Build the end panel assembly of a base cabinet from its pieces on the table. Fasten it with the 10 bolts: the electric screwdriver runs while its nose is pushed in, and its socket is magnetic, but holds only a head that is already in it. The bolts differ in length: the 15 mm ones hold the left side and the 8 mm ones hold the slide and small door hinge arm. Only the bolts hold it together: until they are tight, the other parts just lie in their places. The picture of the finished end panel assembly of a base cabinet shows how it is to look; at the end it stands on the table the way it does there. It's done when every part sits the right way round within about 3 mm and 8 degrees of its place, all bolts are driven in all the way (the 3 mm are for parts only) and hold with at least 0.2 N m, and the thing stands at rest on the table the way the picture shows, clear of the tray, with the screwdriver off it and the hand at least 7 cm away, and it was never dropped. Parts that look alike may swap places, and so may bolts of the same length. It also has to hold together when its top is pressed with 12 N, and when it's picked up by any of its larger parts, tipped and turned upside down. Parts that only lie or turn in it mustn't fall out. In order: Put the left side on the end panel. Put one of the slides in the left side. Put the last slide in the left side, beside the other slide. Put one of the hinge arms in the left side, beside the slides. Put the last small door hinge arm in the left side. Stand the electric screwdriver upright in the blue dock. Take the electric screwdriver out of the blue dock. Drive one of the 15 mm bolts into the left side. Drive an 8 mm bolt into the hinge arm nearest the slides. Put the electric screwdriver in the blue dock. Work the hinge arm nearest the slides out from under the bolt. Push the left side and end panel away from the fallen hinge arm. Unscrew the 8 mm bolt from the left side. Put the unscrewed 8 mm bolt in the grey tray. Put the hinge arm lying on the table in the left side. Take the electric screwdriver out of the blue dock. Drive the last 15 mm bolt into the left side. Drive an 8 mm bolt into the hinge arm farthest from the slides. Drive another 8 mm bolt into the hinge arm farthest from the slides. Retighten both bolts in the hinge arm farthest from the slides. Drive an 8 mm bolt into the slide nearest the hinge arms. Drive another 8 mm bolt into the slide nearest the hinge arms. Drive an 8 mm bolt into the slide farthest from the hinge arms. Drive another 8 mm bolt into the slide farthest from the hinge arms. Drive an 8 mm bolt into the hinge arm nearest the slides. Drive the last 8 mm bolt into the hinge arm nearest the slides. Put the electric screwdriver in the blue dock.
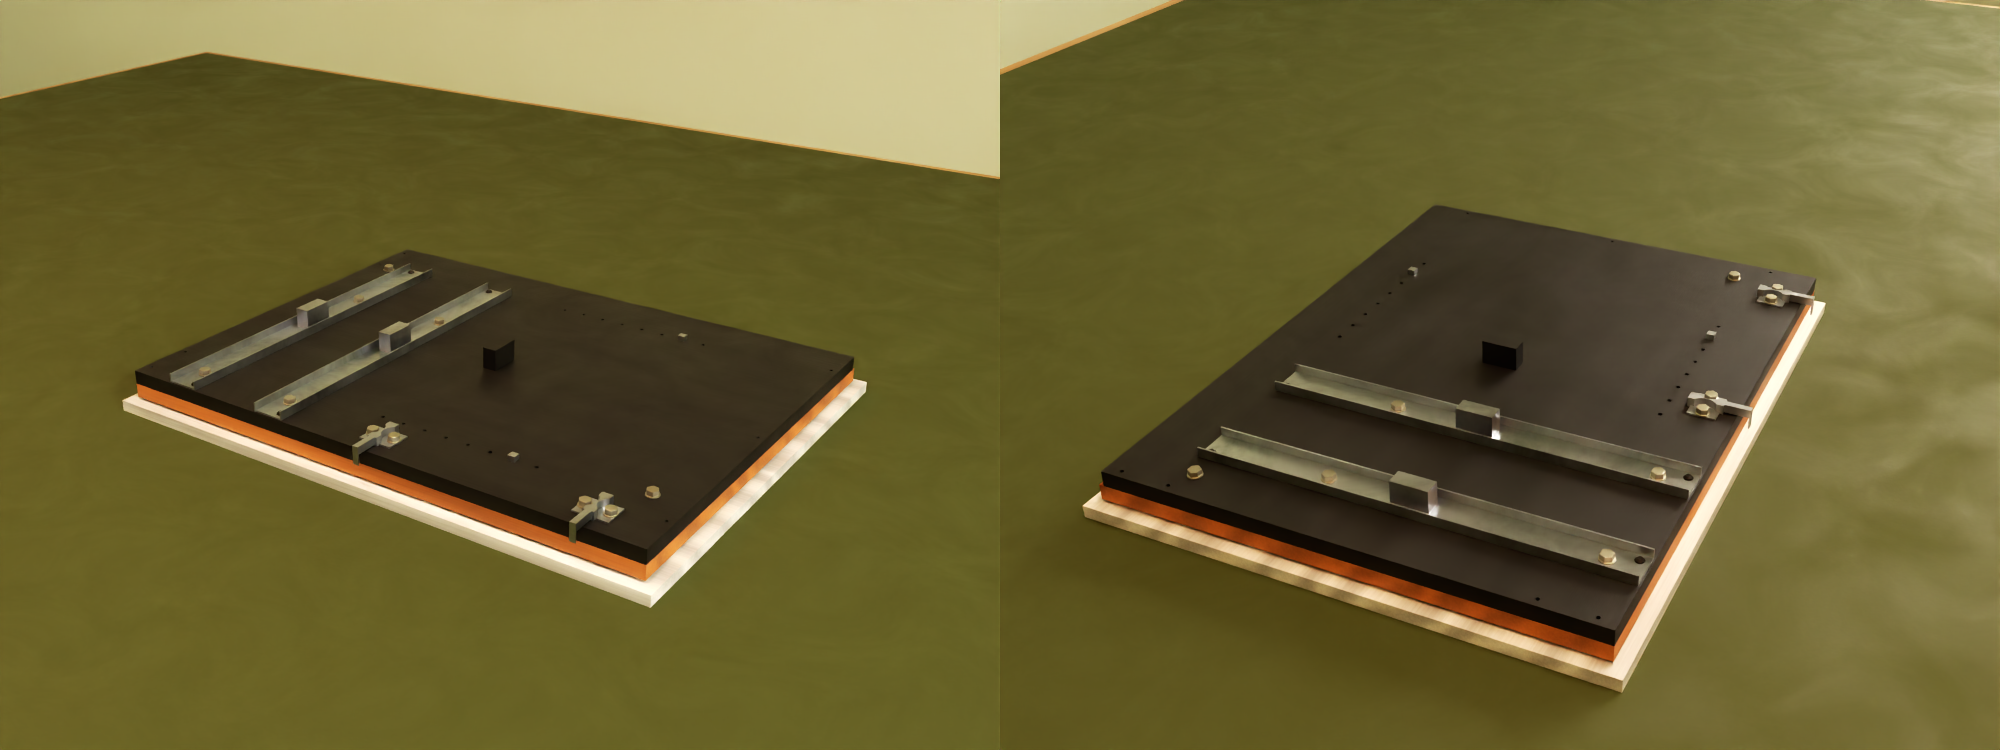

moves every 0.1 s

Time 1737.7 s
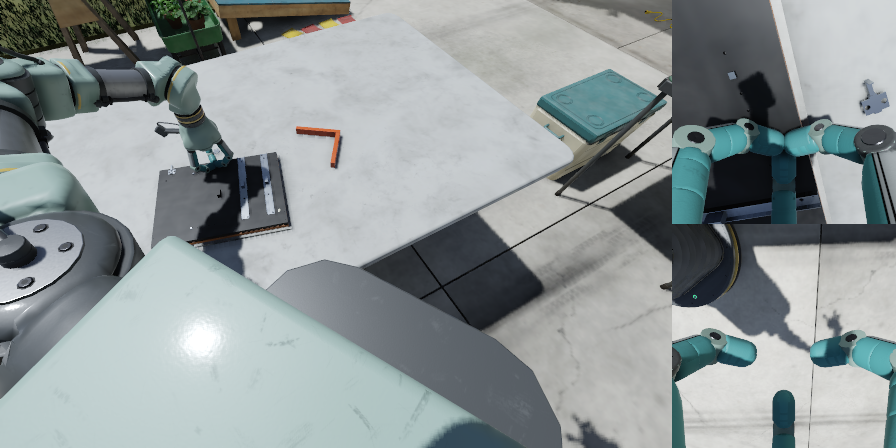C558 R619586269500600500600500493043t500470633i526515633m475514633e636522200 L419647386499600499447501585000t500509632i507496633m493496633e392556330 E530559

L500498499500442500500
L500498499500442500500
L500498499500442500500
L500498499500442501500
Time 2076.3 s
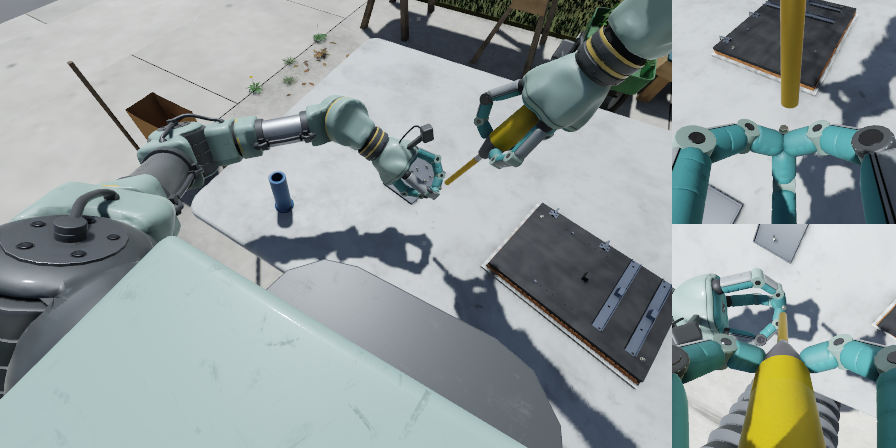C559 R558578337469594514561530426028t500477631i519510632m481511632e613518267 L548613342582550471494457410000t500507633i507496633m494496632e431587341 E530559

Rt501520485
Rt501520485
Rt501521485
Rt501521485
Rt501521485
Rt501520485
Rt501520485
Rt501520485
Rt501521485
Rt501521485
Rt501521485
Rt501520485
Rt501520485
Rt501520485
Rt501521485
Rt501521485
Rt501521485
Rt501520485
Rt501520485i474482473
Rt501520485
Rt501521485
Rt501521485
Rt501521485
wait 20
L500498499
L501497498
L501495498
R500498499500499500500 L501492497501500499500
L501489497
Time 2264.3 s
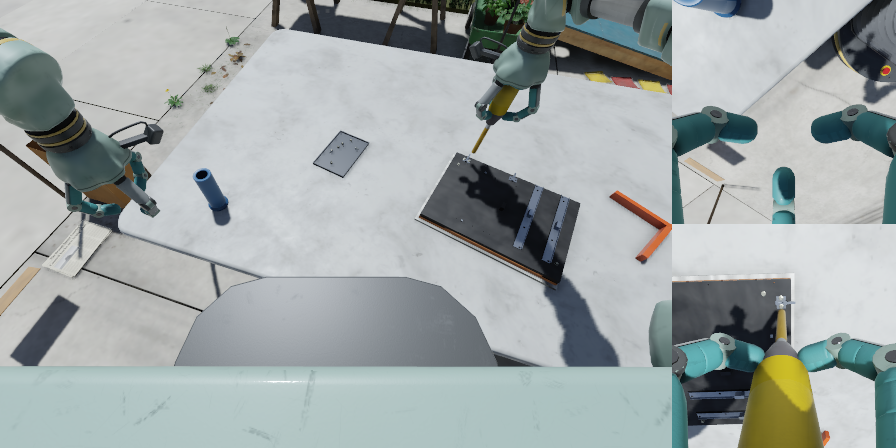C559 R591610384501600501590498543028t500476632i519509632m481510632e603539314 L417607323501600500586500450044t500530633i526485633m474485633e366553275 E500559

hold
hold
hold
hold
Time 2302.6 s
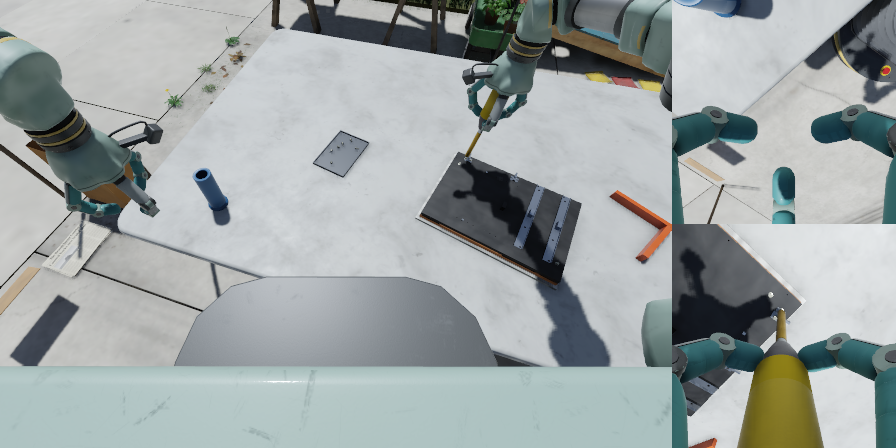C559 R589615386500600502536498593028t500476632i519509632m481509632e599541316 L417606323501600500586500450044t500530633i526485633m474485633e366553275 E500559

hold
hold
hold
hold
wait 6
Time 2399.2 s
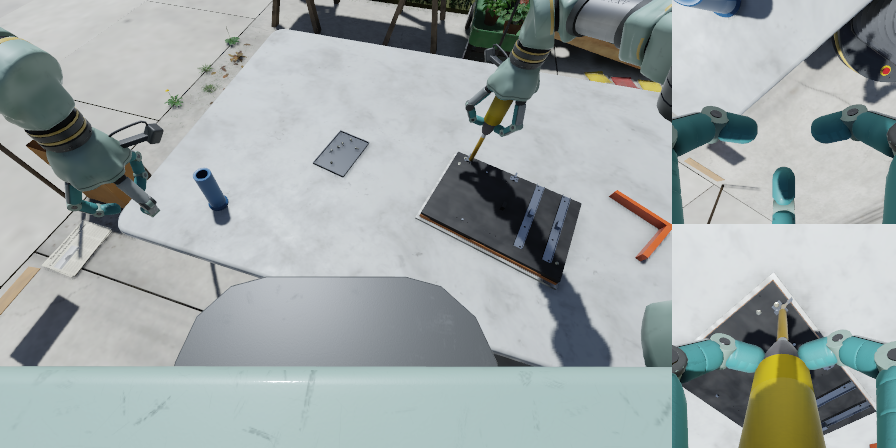C559 R592616384501600499598499479028t500476631i520508631m483512632e601543316 L417606324501600500586500450044t500530633i526485633m474485633e366553275 E500559

R500466499i474489480
R500479497
hold
hold
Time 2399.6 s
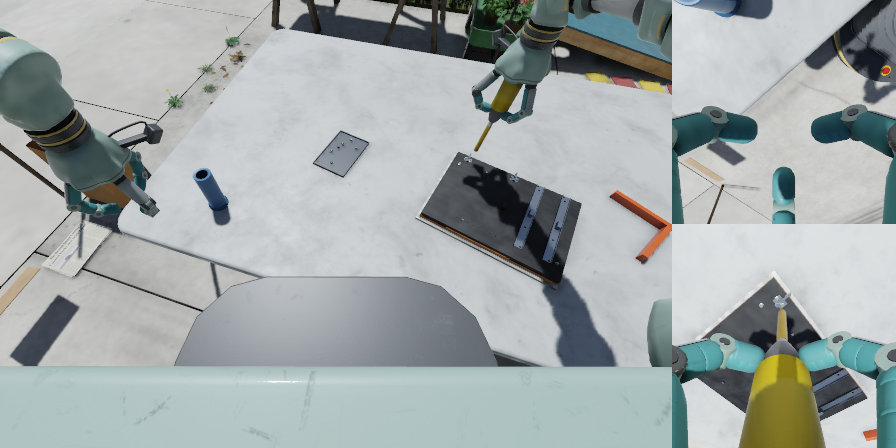C559 R592608384501600499598499479028t500476631i520509631m482511632e601538315 L417606323501600500586500450044t500530633i526485633m474485633e366553275 E500559

R500497499
hold
Ri475489480
Rm523480478
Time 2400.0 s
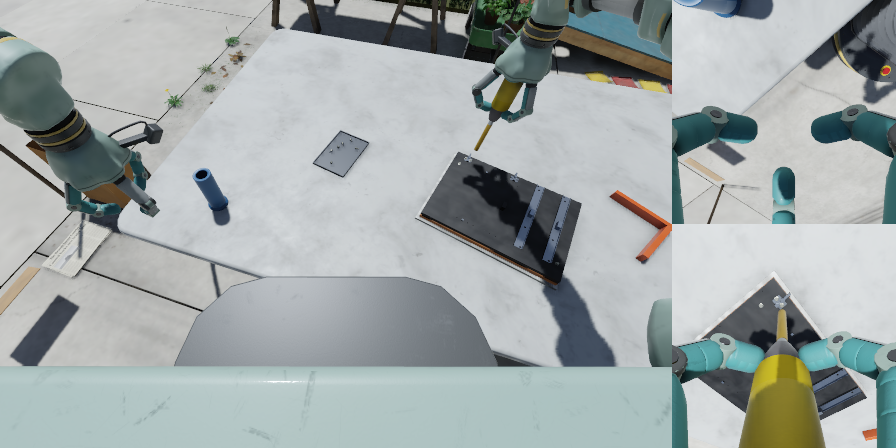C559 R592608384501600499598499479028t500476631i520509631m482511632e600538315 L417606323501600500586500450044t500530633i526485633m474485633e366553275 E500559

hold
hold
Ri475489480
hold
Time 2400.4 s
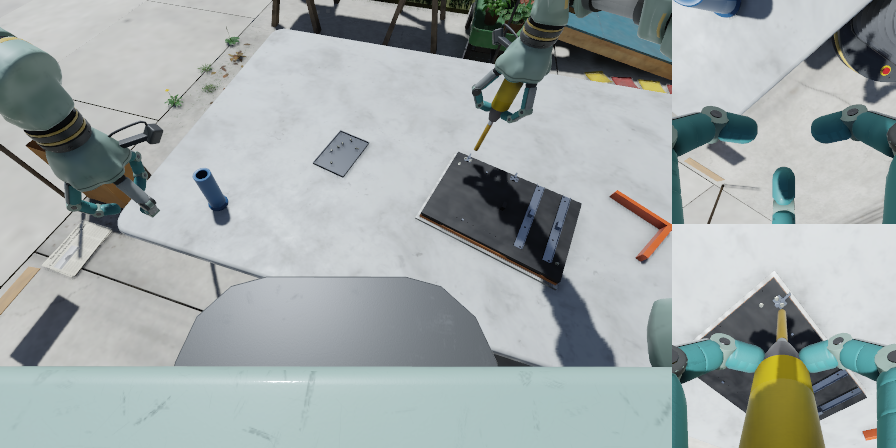C559 R592608385501600499598499479028t500476631i519510632m481510632e600538315 L417606323501600500586500450044t500530633i526485633m474485633e366553275 E500559

Rm524482478
Ri476487480
hold
hold
hold
hold
Rm525483478
Ri476486480
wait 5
Ri477486480
hold
Rm525484477
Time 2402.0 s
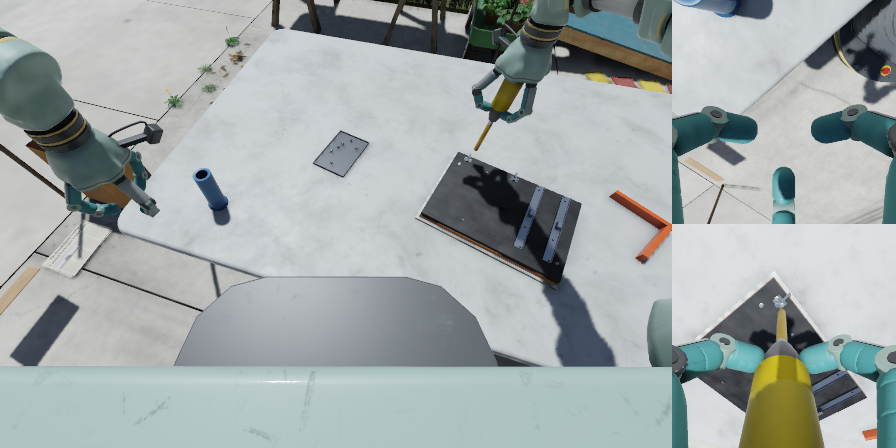C559 R592608384501600499598499479028t500476631i518510631m481509632e600538315 L417606323501600500586500450044t500530633i526485633m474485633e366553275 E500559

hold
hold
hold
hold
Rm525484477
hold
hold
Ri477485480
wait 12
Rt500521486
hold
hold
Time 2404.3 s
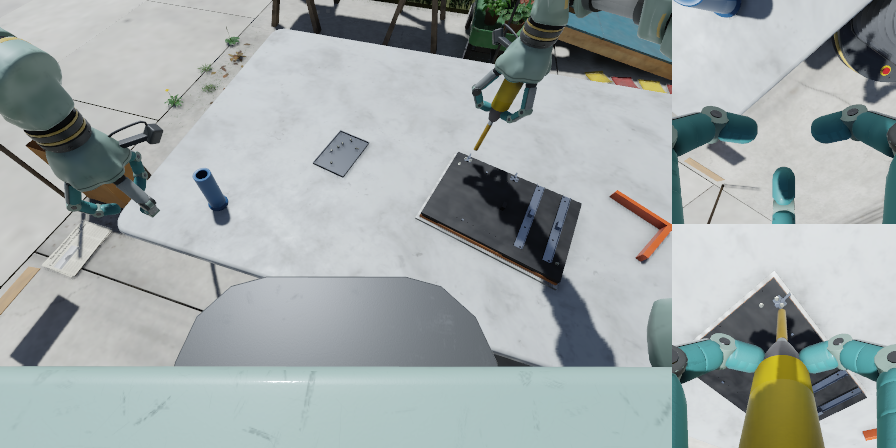C559 R592608384501600499598499479028t500476631i519510631m481509632e600538315 L417606323501600500586500450044t500530633i526485633m474485633e366553275 E500559

Rm526484477
hold
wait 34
Ri477485480
Rm526484476
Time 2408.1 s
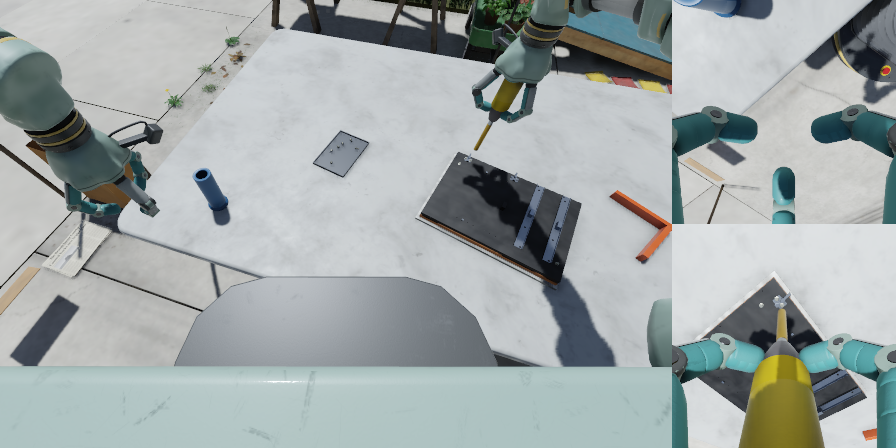C559 R592608384501600499598499479028t500476631i519510632m481510632e600538315 L417606323501600500586500450044t500530633i526485633m474485633e366553275 E500559

hold
hold
hold
hold
hold
hold
hold
hold
hold
hold
hold
Rm525484476
hold
hold
hold
hold
hold
hold
hold
hold
hold
hold
hold
Ri476485481
hold
hold
Ri476485480
hold
hold
hold
hold
hold
hold
hold
hold
hold
hold
hold
hold
hold
hold
hold
hold
hold
hold
hold
hold
hold
hold
hold
hold
hold
hold
hold
hold
hold
hold
hold
hold
hold
hold
hold
hold
hold
hold
hold
hold
hold
hold
hold
hold
hold
hold
hold
hold
hold
hold
hold
hold
hold
hold
hold
hold
hold
hold
hold
hold
hold
hold
hold
hold
hold
hold
hold
hold
hold
hold
hold
hold
hold
hold
hold
hold
hold
hold
hold
hold
hold
hold
hold
hold
hold
hold
hold
hold
hold
hold
hold
hold
hold
hold
hold
hold
hold
hold
hold
Rm525484475
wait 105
Ri476484480
hold
hold
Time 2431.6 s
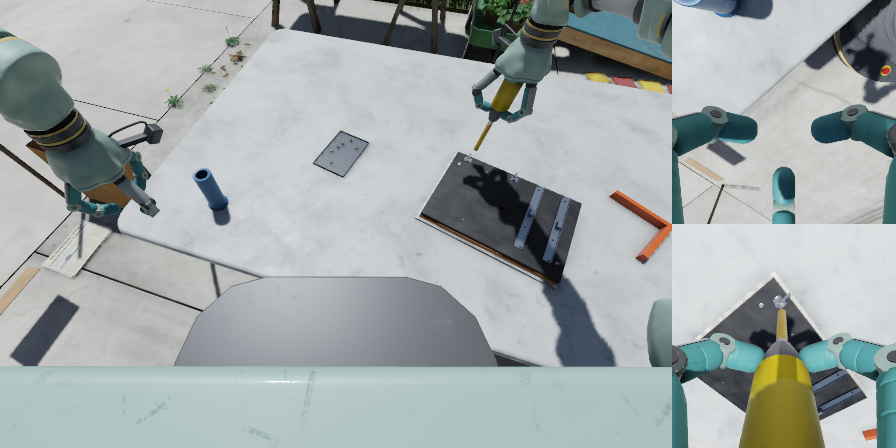C559 R592608384501600499598499479028t500476631i519509632m481510632e600538315 L417606323501600500586500450044t500530633i526485633m474485633e366553275 E500559

hold
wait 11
R500500498500494500500
R500507497500479499500i475485480
R500513497499464499500
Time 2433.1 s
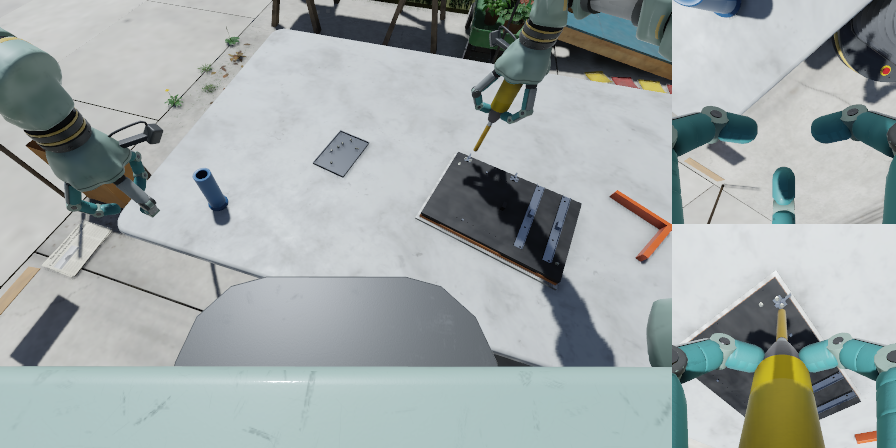C559 R592609384501600499599498489028t500476631i519510632m481510632e600538315 L417606323501600500586500450044t500530633i526485633m474485633e366553275 E500559

R500516497499453499500
R500516498499454500500
R500514498500467500500
R500511498500481500500
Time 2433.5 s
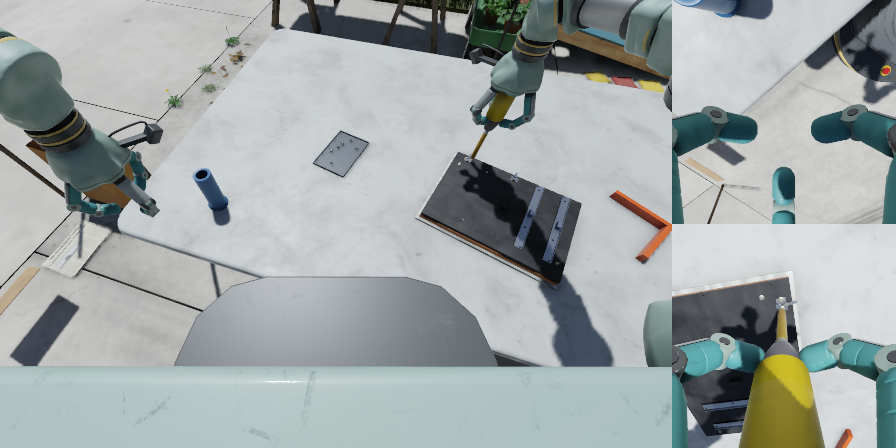C559 R592615384502600499595498532028t500476631i519510632m481510632e600541315 L417606323501600500586500450044t500530633i526485633m474485633e366553275 E500559

R500507498
R500504498500500500500
R500501498500509500500
R500500498500521500500
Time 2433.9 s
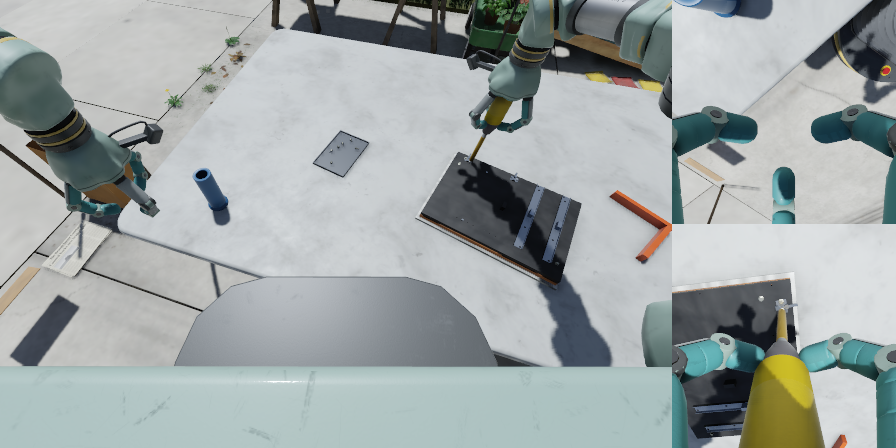C559 R592617384502600499594498534028t500476631i519510632m481510632e600543315 L417606323501600500586500450044t500530633i526485633m474485633e366553275 E500559

R500499498501536500500
R500500498501548500500t500520487
R500500497500555500500
R500500497500558500500
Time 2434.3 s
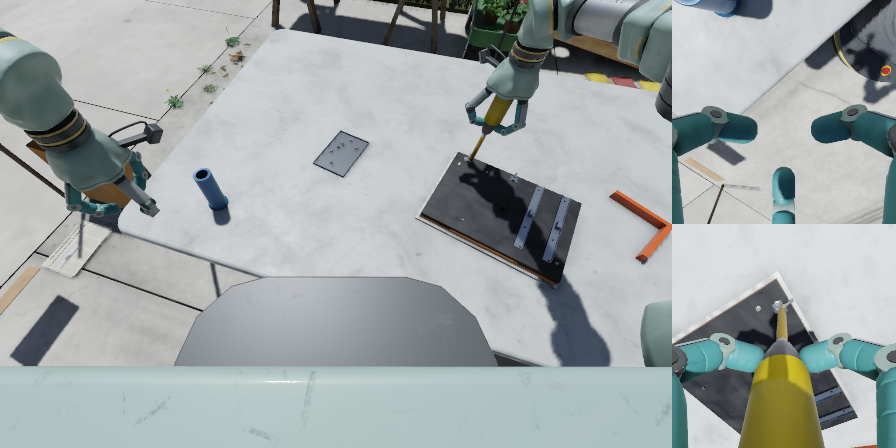C559 R592617384502600499600498492028t500476631i519510632m482510632e600543316 L417606323501600500586500450044t500530633i526485633m474485633e366553275 E500559

R500500497500559500500
R501501497500555500500
R501504497500543500500
R501506497500529500500
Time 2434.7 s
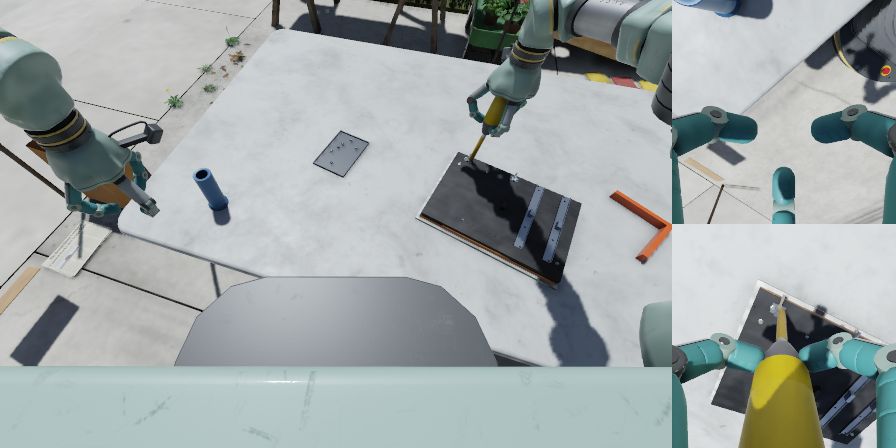C559 R592617384501600498577498436028t500476631i519509632m482510632e600544316 L417606323501600500586500450044t500530633i526485633m474485633e366553275 E500559

R501507498
R501506498
Ri475486481m524484476
Rm522482477
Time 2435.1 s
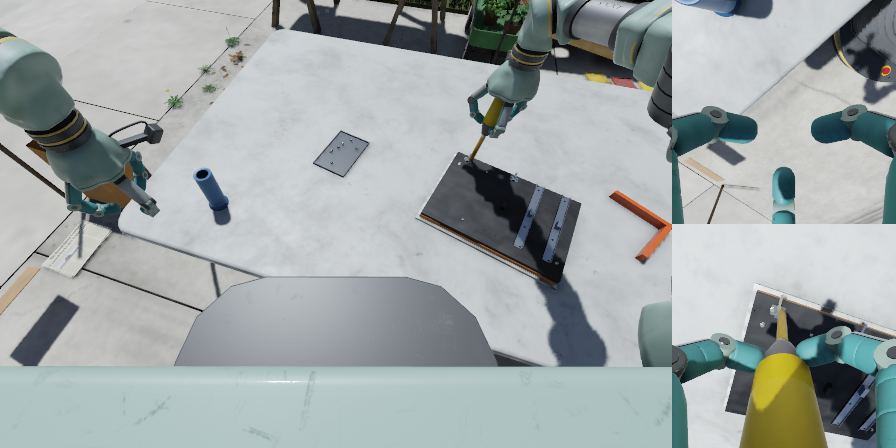C559 R592618384501600498571498430028t500476631i522506631m485513631e600545317 L417606324501600500586500450044t500530633i526485633m474485633e366553275 E500559

Ri471490480m520480477
hold
hold
Ri472489480
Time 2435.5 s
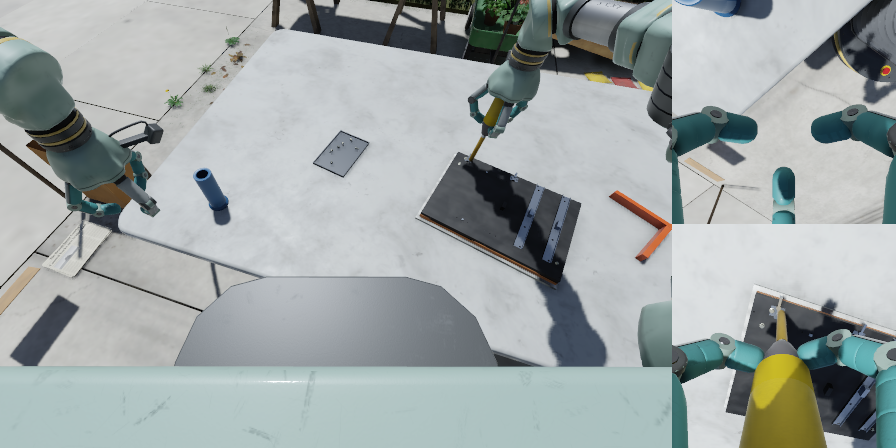C559 R592618385501600498570498429028t500476631i521507632m483511631e600545316 L417606324501600500586500450044t500530633i526485633m474485633e366553275 E500559

hold
R500496497m521480477
R500478498
R500465498i472489480
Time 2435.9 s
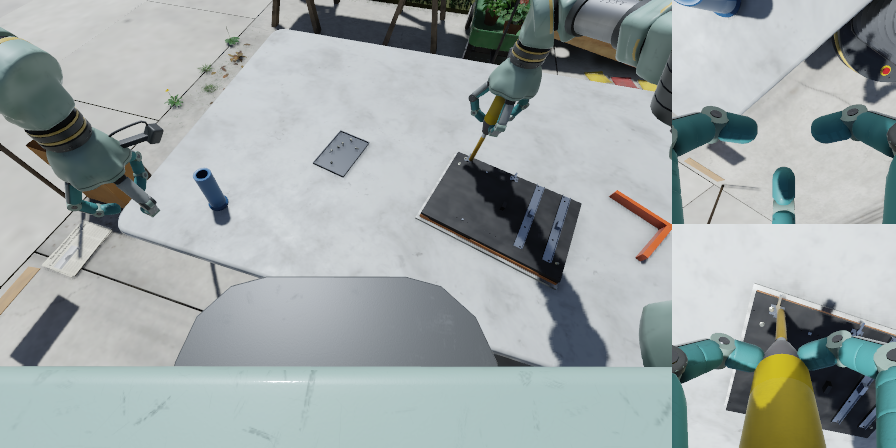C559 R592617384501600497570497429028t500476631i519508632m482510632e600544316 L417606324501600500586500450044t500530633i526485633m474485633e366553275 E500559

R500464498
R500470498m524482476
Ri476487481
Rt500521486i477485481m526485476
